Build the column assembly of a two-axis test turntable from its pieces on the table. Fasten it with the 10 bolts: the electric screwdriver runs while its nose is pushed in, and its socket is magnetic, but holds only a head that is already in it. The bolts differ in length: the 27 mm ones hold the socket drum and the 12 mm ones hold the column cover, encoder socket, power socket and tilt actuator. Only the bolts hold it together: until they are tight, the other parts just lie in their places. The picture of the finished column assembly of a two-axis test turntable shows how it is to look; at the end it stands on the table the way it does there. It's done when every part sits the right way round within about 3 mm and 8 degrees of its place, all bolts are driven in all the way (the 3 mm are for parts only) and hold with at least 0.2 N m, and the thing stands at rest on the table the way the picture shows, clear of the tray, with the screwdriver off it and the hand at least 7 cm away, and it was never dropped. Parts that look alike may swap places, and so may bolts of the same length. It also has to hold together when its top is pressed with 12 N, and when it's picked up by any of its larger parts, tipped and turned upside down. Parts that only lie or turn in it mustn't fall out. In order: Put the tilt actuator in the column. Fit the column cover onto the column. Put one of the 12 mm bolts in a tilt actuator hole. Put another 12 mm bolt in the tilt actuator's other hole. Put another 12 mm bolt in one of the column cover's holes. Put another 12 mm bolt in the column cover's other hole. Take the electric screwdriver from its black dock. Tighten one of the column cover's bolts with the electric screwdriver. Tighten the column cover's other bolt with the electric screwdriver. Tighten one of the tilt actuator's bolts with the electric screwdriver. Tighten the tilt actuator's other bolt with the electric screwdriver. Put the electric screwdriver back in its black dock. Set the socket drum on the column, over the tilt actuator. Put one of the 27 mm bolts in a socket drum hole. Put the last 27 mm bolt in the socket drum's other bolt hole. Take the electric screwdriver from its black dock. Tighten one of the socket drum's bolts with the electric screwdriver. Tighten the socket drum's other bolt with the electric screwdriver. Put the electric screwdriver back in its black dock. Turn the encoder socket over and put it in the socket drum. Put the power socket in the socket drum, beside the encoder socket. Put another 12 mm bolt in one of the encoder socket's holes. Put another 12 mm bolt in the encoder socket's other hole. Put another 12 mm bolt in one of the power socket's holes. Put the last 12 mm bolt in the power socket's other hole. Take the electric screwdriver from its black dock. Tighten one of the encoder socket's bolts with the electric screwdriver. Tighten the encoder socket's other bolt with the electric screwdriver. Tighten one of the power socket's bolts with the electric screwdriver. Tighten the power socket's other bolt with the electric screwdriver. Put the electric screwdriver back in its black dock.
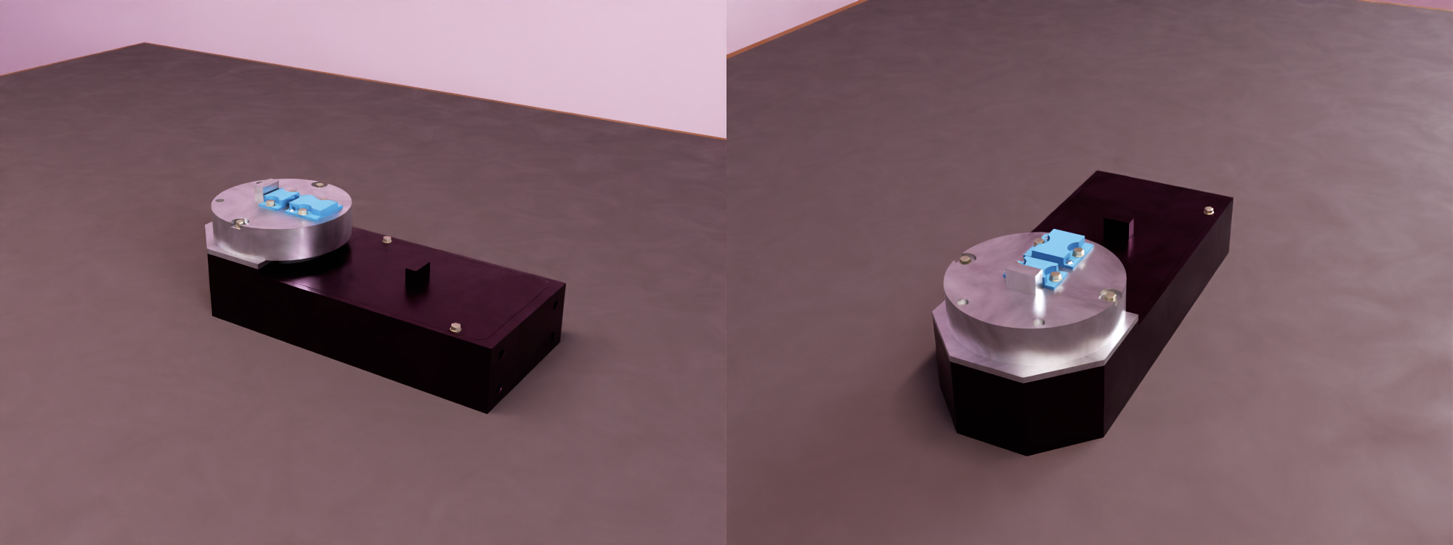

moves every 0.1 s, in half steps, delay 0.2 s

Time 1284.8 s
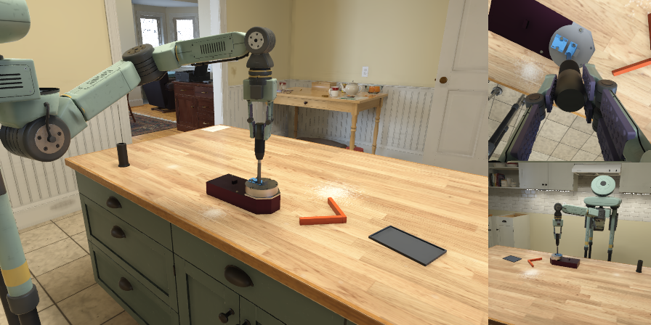C519 R512555483500600501596500472029e426509508

hold
hold
hold
hold
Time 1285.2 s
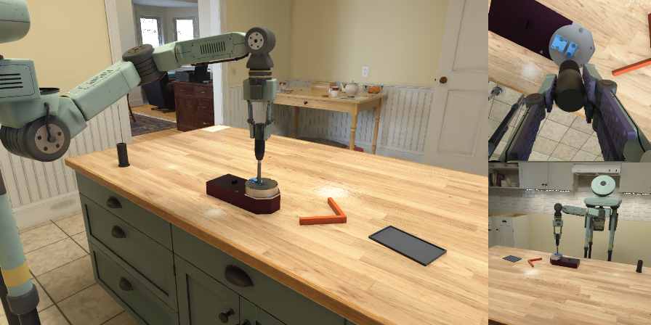C519 R512555483500600501596500472029e426509508

hold
hold
hold
R500508500
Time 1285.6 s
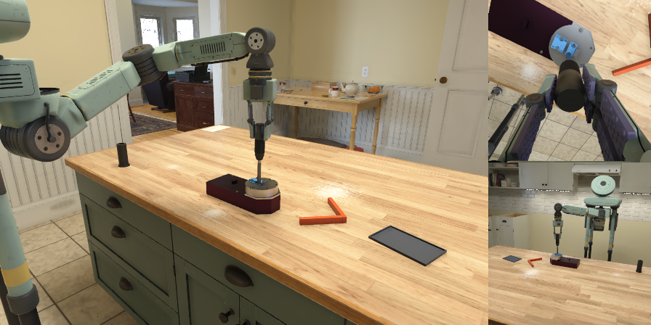C519 R512555483500600501596500472029e426509508

hold
hold
hold
hold
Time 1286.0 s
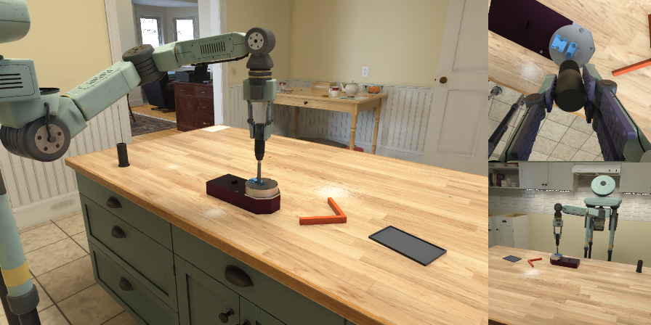C519 R512555483500600501596500473029e426509508

hold
R500510500
hold
hold
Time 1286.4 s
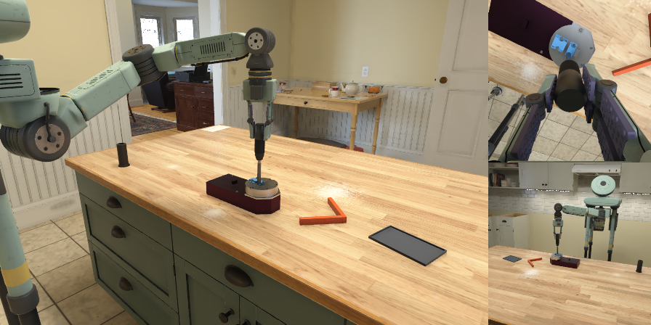C519 R512555483500600501596500472029e426509508

hold
hold
hold
hold
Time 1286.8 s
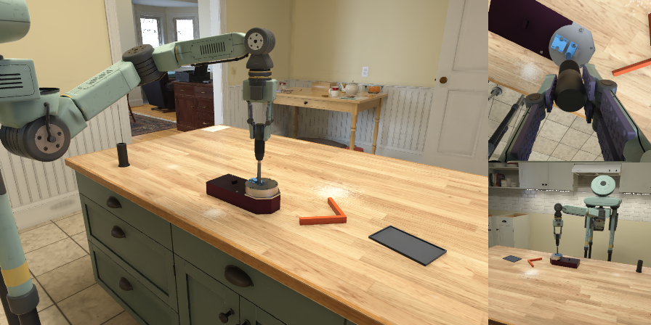C519 R512556483500600501596500472029e426509508

hold
hold
hold
hold
